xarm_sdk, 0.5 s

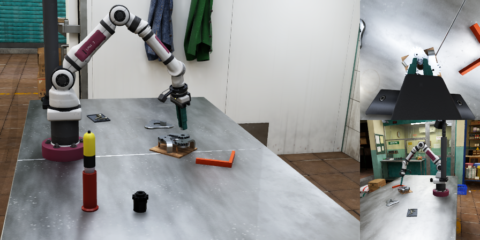R 453 4 856, 19 18 -96, 34 -93 -11, 16. Camera -16 -1705 1391, 25 93 -28, 97 -25 4
arm.set_servo_cartesian([453.4, 3.7, 856.4, -173.6, -14.0, 18.6])
arm.set_gripper_position(166)

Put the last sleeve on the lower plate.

arm.set_servo_cartesian([461.8, 24.4, 831.7, -172.8, -14.8, 21.1])
arm.set_gripper_position(82)
